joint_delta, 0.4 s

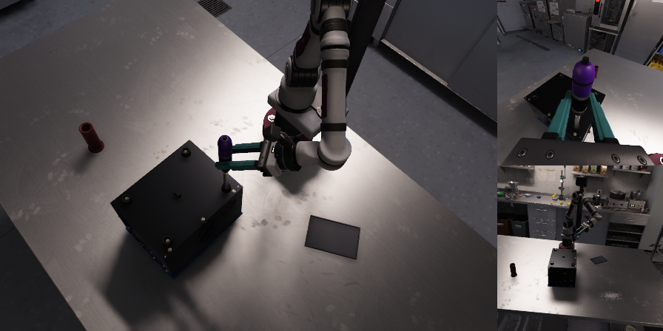R joints -49 12 112 -91 103 -84, 343 81 329, 50 -73 -47, -83 -56 -2, 30. Camera 618 413 1078, -35 -33 -88, -73 68 4

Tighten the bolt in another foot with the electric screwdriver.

R497516490496510490470
